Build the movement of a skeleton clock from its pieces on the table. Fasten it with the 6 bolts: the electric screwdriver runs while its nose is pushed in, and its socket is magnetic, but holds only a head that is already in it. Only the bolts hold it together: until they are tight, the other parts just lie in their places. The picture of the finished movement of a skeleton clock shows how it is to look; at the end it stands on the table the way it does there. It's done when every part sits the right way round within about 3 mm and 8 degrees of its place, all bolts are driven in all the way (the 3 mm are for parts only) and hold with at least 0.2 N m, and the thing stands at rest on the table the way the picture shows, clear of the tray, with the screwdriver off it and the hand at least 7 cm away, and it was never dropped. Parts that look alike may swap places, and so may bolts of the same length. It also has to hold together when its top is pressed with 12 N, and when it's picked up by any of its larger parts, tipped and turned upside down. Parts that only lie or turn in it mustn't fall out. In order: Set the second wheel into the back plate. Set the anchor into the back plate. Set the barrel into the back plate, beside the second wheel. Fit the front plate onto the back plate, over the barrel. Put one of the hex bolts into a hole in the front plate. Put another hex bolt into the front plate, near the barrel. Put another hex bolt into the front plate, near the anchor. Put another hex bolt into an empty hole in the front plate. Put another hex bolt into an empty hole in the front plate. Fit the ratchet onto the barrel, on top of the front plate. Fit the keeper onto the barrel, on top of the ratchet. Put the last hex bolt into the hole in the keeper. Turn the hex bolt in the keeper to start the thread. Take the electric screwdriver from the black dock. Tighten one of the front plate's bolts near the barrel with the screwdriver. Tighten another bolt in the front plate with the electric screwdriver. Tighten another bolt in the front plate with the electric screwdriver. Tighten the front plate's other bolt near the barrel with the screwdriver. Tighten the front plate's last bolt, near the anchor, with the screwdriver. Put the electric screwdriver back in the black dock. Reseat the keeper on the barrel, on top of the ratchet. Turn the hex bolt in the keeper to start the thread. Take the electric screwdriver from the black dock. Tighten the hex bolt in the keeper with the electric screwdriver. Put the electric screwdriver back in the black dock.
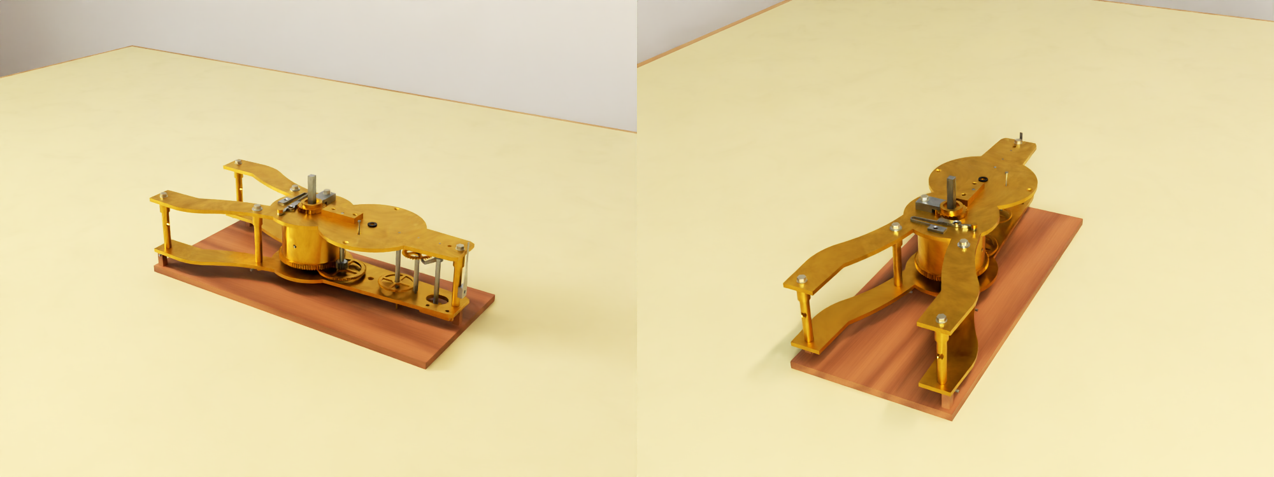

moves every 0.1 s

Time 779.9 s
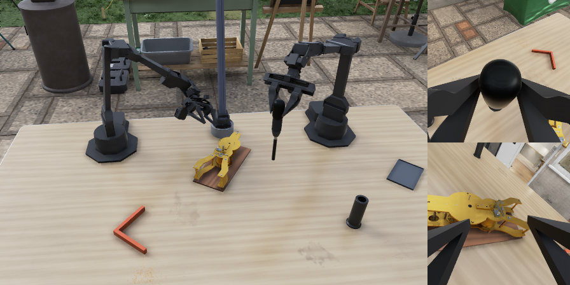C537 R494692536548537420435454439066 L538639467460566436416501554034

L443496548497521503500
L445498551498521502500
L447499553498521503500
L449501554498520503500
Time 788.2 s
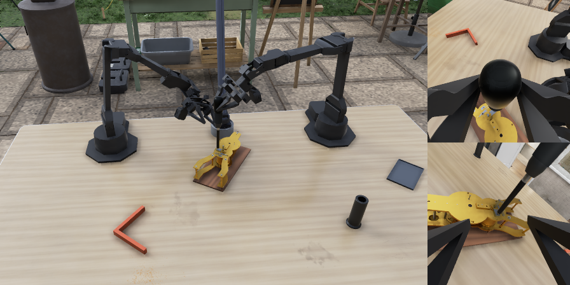C537 R494693536548537420435454439066 L497664515430565470461500592034

hold
hold
hold
hold
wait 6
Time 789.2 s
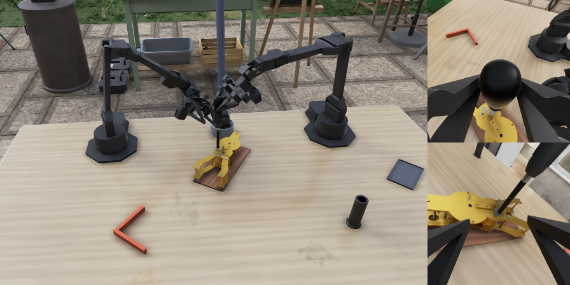C537 R494693536548537420435454439066 L497664515430565470461500592034

hold
hold
hold
hold
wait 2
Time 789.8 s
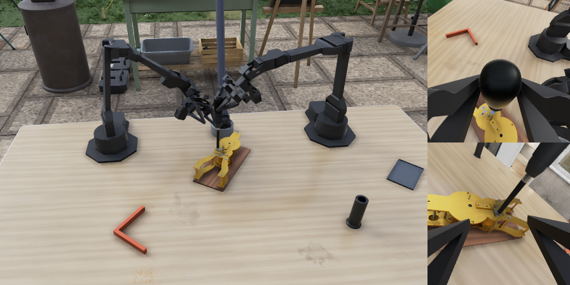C537 R494693536548537420435454439066 L497664515430565470461500592034

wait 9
L501489498499499503500
L501495499500499501500
L502499500501499500500
L502503501501499499500
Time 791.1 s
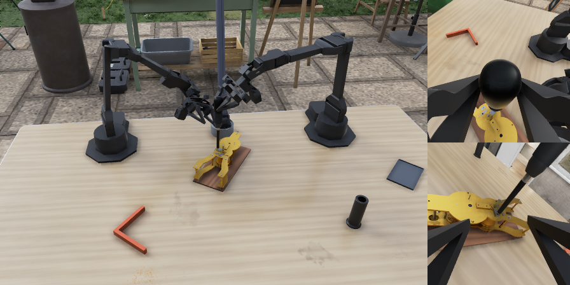C537 R494693536548537420435454439066 L497664515430565470460500592034

L503506502501500498500
L503509503501500497500
L503509503
hold
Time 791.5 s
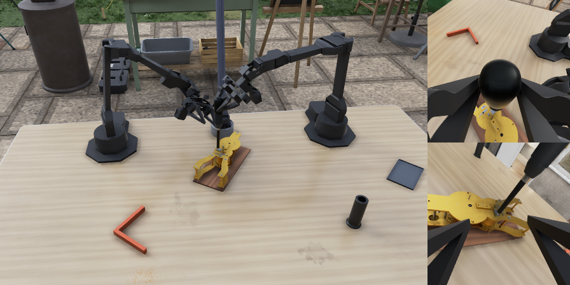C537 R494693536548537420435454439066 L498665515430565470460500592034

hold
hold
hold
hold
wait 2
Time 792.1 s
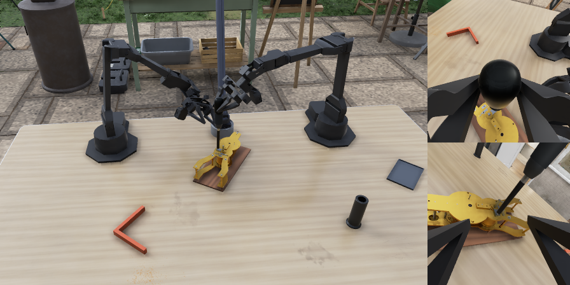C537 R494693536548537420435454439066 L498665515431565470460500592034

hold
hold
hold
hold
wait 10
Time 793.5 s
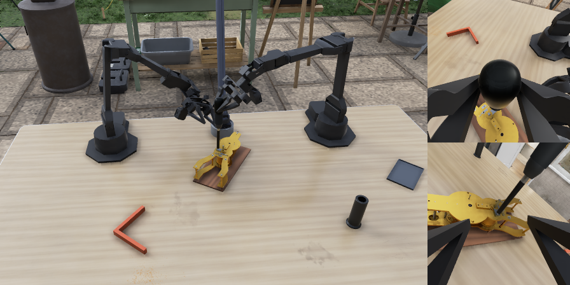C537 R494693536548537420435454439066 L498665515431565470460500592034

hold
hold
hold
hold
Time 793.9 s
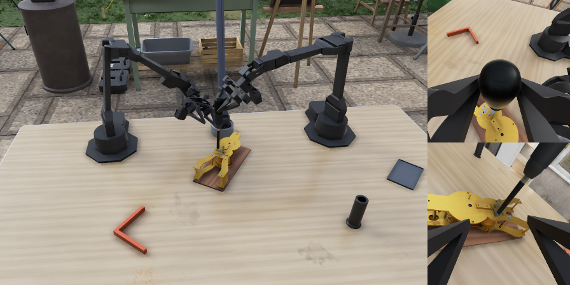C537 R494693536548537420435454439066 L498665515431565470460500592034

hold
hold
hold
hold
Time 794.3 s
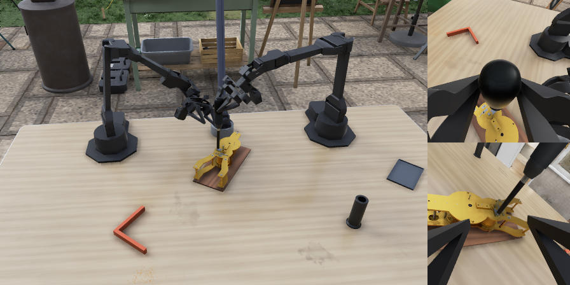C537 R494693536548537420435454439066 L498665515431565470460500592034

hold
hold
hold
hold
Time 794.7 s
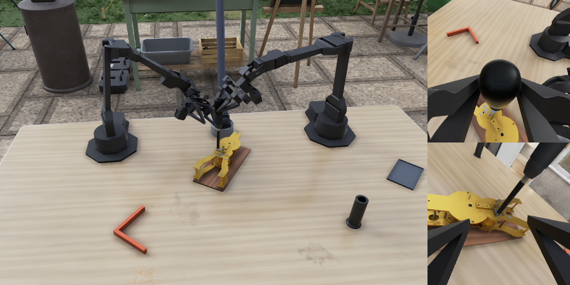C537 R494693536548537420435454439066 L498665515431565470460500592034

hold
hold
hold
hold
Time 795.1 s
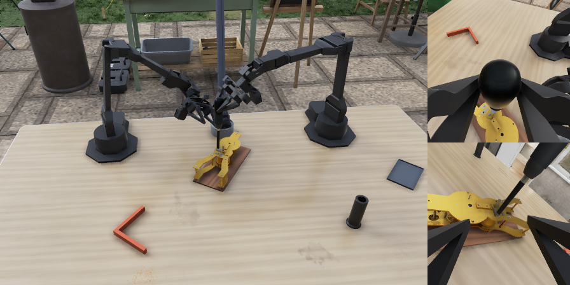C537 R494693536548537420435454439066 L498665515431565470460500592034

L501507505
L500508506502501498500
hold
hold
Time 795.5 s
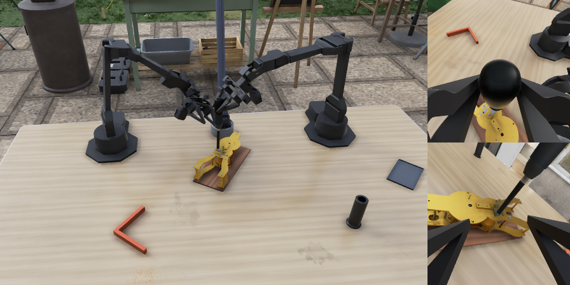C537 R494693536548537420435454439066 L498665515431565470460500592034

L500508506
hold
L500508506
hold
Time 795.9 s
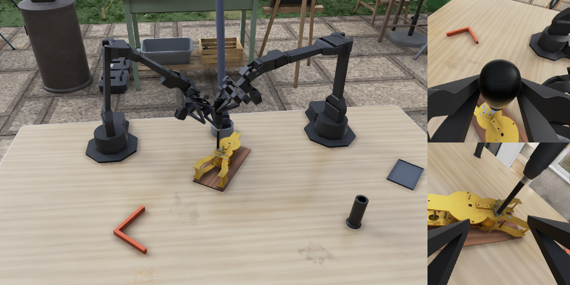C537 R494693536548537420435454439066 L498665515431565470460500592034

L500509506
hold
hold
hold
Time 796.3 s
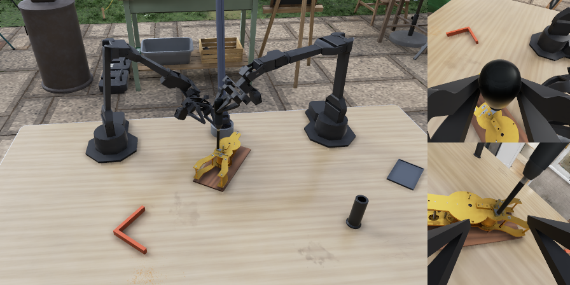C537 R494693536548537420435454439066 L498666515431565470460500592034

L500509506
hold
hold
L501509506
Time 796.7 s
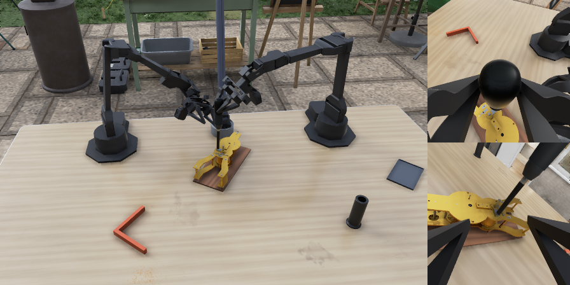C537 R494693536548537420435454439066 L498666515431565470460500592034

hold
L500509506
L500509506
hold
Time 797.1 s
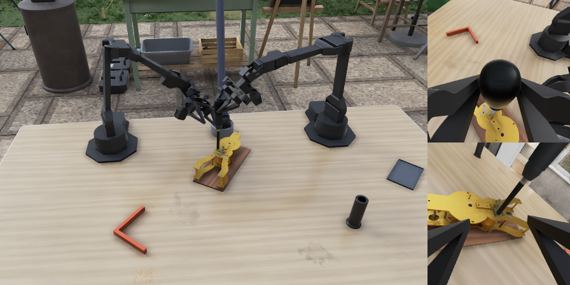C537 R494693536548537420435454439066 L498666515431565470460500592034

hold
L501510506
hold
hold
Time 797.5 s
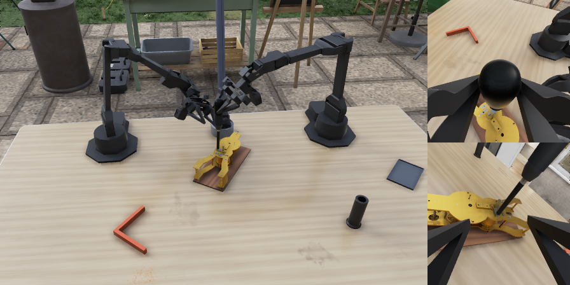C537 R494693536548537420435454439066 L498666515431565470460500592034

hold
L501509506
hold
hold
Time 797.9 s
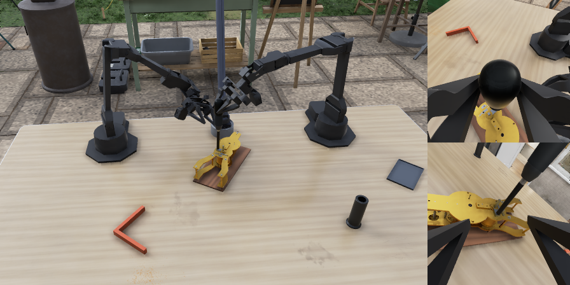C537 R494693536548537420435454439066 L498666515431565470460500592034

L501510506
hold
hold
L501510506503501497500
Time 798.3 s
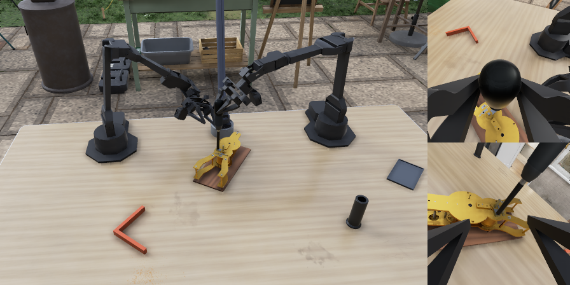C537 R494693536548537420435454439066 L498667515430565470460500592034

hold
hold
L501510506503500497500
hold
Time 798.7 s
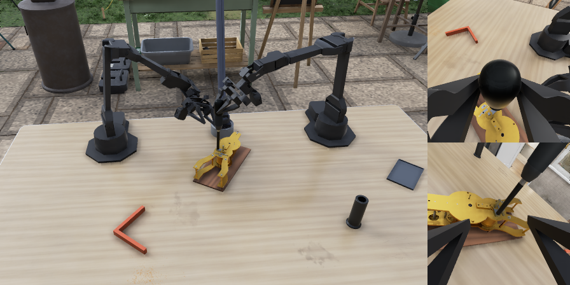C537 R494693536548537420435454439066 L498667515430565470461500592034

hold
hold
hold
hold
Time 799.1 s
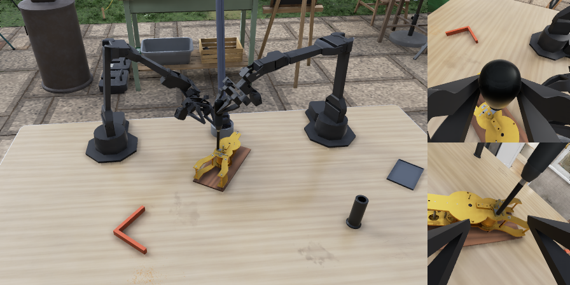C537 R494693536548537420435454439066 L498667515430565470461500592034

hold
hold
hold
hold
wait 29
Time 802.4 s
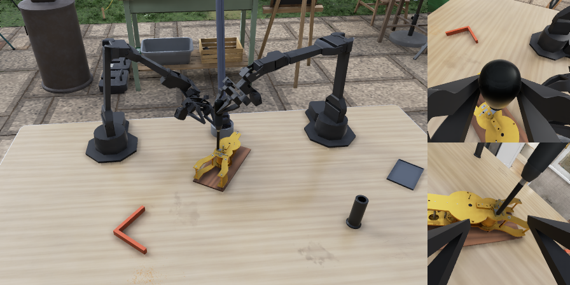C537 R494693536548537420435454439066 L498667515430565470461500592034

R501493502 L500507506502500498500
R500490504 L499493504500500501500
R497485508500499497500 L497477502499500505500
R495482513501499496500 L497462502497501508500
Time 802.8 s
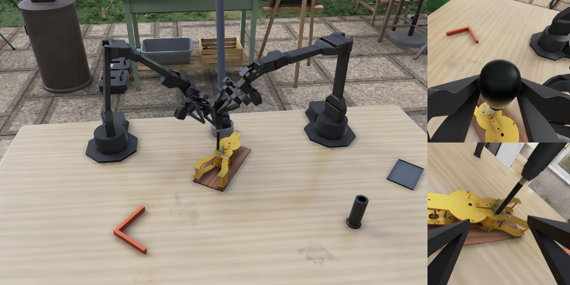C537 R493692537548537420435454440066 L498666515431565470460500592034

R493478517501500496500 L497452502496501510500
R489478517502501499500 L498449502
R485479514502503502500 L499446501497500510500
R482480506503505506500 L503448498497499508500
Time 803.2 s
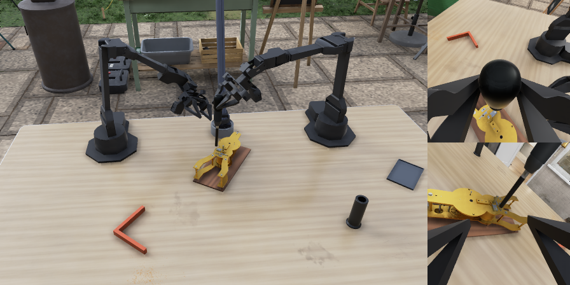C537 R489689541545539420436452440066 L497661515429563470461500592034

R480483497504507511500 L508451493498497505500
R478486486507508516500 L514447483498495504500
R476489478509509521500 L521442471498491505500
R474491471512510524500 L530440458497487505500
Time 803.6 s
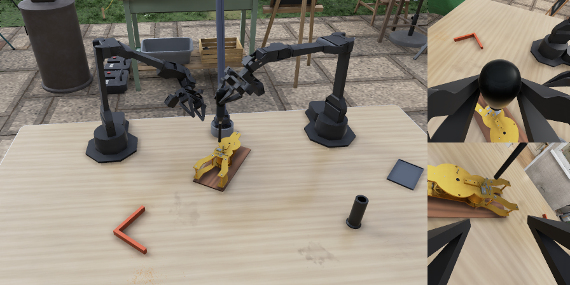C537 R481688537529551419444440442066 L500654510432565467457500590034

R474493469515509525500 L538441449497484506500
R475494471519507524500 L544443445497482506500
R476494473522504523500 L549446445496481506500
R478494475525501520500 L552450446496480505500
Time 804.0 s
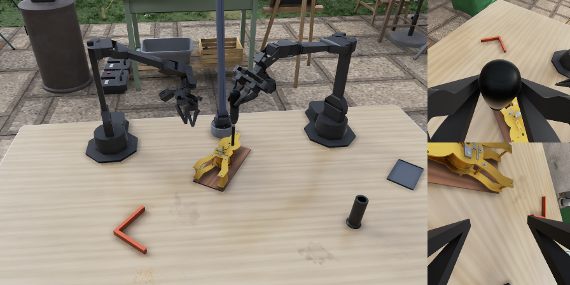C537 R472690528504571430461436433066 L512646493440566455440500580034

R480492477527499518500 L554453448496480505500
R483490479529496514500 L556456450496480505500
R487487480530493510500 L558458451496479505500
R490484480531491504500 L560459453495479505500
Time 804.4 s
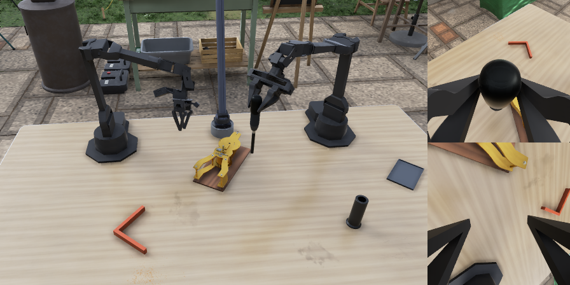C537 R466690522491587451477450416066 L525642479450567445426501568034

R494480480531488499500 L562460456495479505500
R497474479529486492500 L564462459495479505500
R500469478527484487500 L567463461495478504500
R502465476522483482500 L569464463494478504500
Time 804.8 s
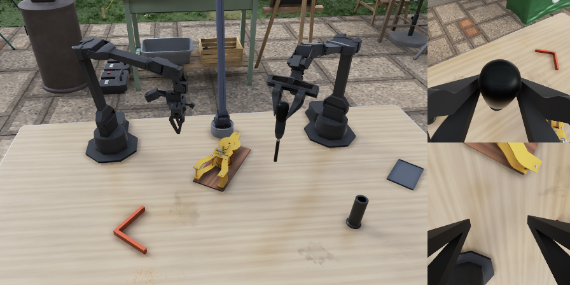C537 R463685514497599485495485401066 L546639463466567434412501547034

R504463475517484479500 L570466465494478504500
R504462477512486478500 L571470469494478504500
R504464479507489480500 L573472472495478503500
R504469484504492483500 L574474476495478503500
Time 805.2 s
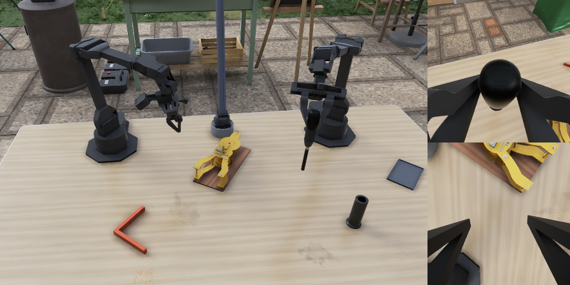C537 R463678507516599501510500400066 L566639451482567428403501525034

R504475488501494487500 L574476478494478503500
R504480493 L575477481493478502500
L575479484493478502500
L574485486493478501500
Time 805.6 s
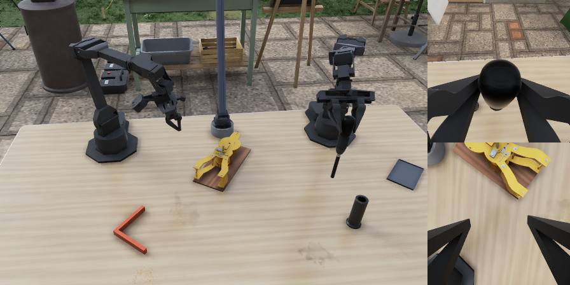C537 R464675505522597504514501401066 L588639444500567426400501501034

R502487498498500495500 L572489489493479501500
L565494492493481501500
L555499495493485501500
L540504498493489501500
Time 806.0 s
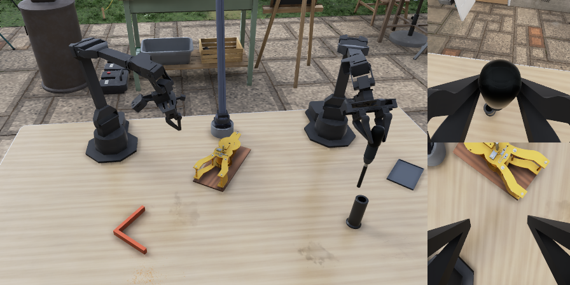C537 R464675505523597504514501401066 L607645439515566426402501481034

L526508501
L514514502494497500500
L507520502
L503529500496499500500
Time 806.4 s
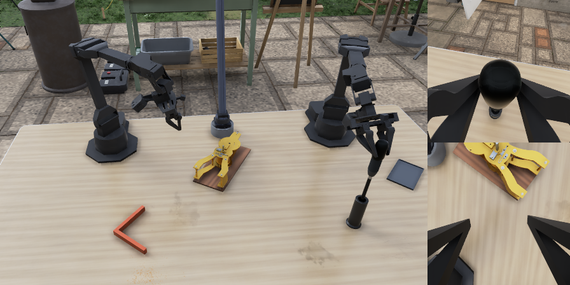C537 R464675505523597504514501401066 L612657439518565427403501477034

L502535499497500500500
L501536498
L500537498
L501537497
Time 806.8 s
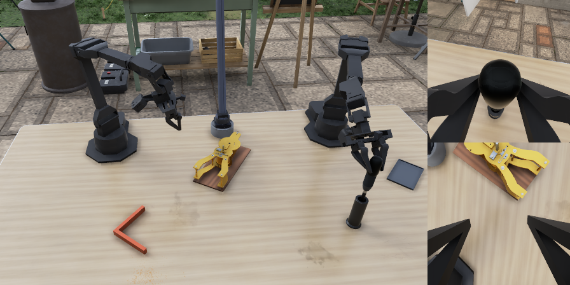C537 R464675505523597504514501401066 L612669439518565427403501476034

L501532498
L501523498
L501514498
hold
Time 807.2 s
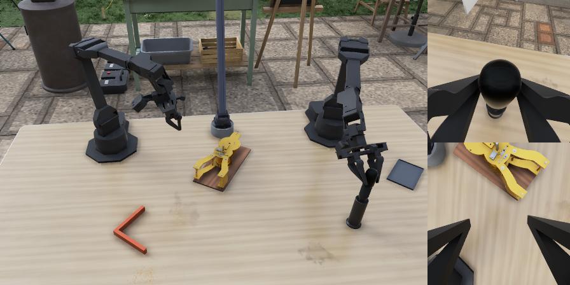C537 R464675505523597504514501401066 L612681439518565427403501476034

hold
L501492498
hold
hold
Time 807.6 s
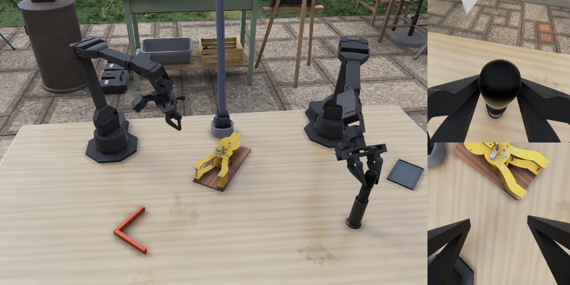C537 R464675505523597504514501401066 L612683439518565427403501477034

hold
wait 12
L501490497497500500522
hold
hold
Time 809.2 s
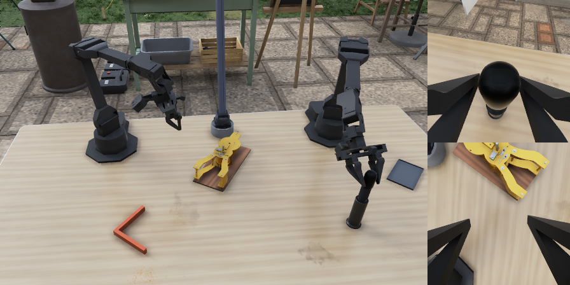C537 R464675505523597504514501401066 L612682439518565426403501477048

hold
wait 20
L500490499
L499486503497500501500
L497483509
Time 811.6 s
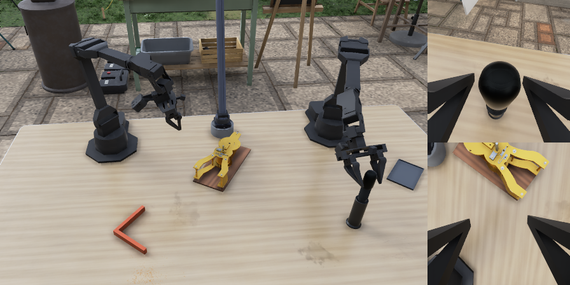C537 R464674505524597504514500401066 L612683439518565426403502477056

L495481516
L492478522496501501500
L489478530
L489478535
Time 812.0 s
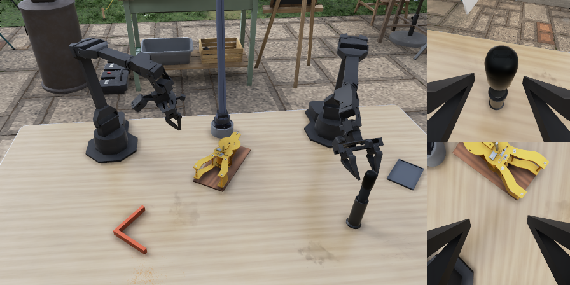C537 R464674505524597504514500401066 L611681445518565426403501477056

L488477538
L489476536497500501500
L491478529
L494480521
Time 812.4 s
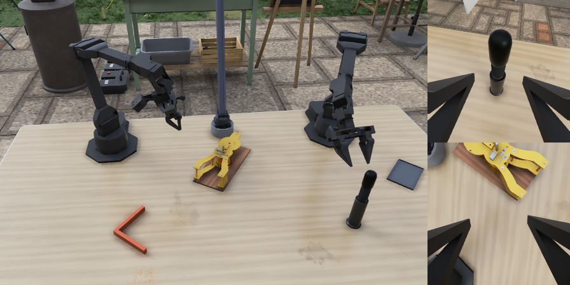C537 R464674505524597504514500401066 L607677456518565426403501477056

hold
hold
hold
hold
